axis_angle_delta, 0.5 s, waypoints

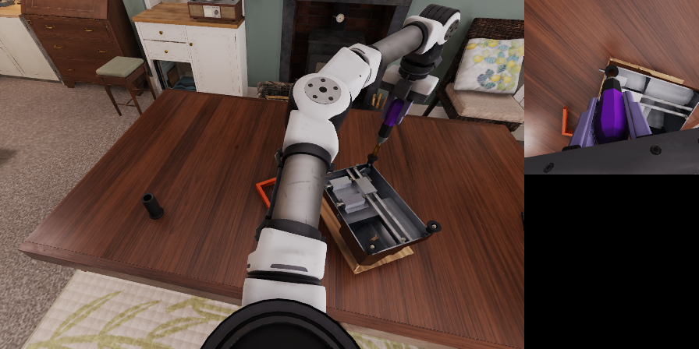R 869 -230 304, 0 0 -100, -52 -86 0, 29. Base. Head 11 48. Camera 247 15 694, 66 13 -74, 19 -98 0

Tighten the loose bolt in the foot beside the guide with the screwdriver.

position: 0.0 0.0 -0.5; rotation: 0.44 -0.86 -0.26 0.2; gripper: 1.7
base: 0.0 0.0 0.0
